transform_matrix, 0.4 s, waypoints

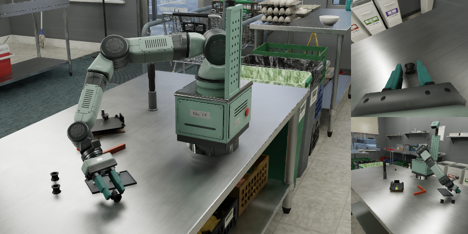R 107 500 28, -76 30 -58, 37 93 0, 38. Camera -629 1469 713, 44 -83 -35, -88 -47 -2
matrix: -0.535 0.371 -0.759 0.107 0.213 0.929 0.303 0.500 0.818 0.000 -0.576 0.028; gripper: 0.038

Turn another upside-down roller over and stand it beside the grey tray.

matrix: -0.535 0.371 -0.759 0.109 0.214 0.929 0.303 0.500 0.818 -0.001 -0.576 0.022
